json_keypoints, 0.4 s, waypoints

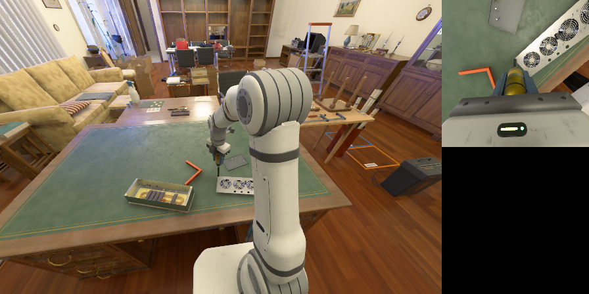R 523 90 160, 0 0 -100, -75 -67 0, 33. Base. Camera 8 140 709, 74 -9 -66, -12 -99 0
{"arm": {"points": [522.7, 89.7, 280.5, 542.3, 107.7, 160.5, 502.9, 72.6, 160.4]}, "base": [0.0, 0.0, 0.000]}

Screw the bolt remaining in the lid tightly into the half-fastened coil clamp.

{"arm": {"points": [522.6, 89.7, 278.3, 530.2, 96.9, 158.3, 515.3, 83.5, 158.2]}, "base": [-0.5, 0.0, 0.000]}
